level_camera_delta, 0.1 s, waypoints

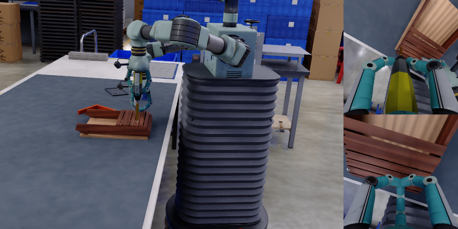R -119 579 1679, 0 99 -11, 27 10 96, 0, tips 0 -6 132, 5 3 132, -6 3 131. L -116 444 1544, 1 100 -1, -86 1 51, 27, tips 0 21 145, 19 -11 145, -18 -11 146. Base. Camera 652, 2 33 94, 100 -5 0

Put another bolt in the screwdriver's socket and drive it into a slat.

R500500500t500507495i491495493m510495493 L498505502501500500485t500473485i468522475m532521475 B500500501
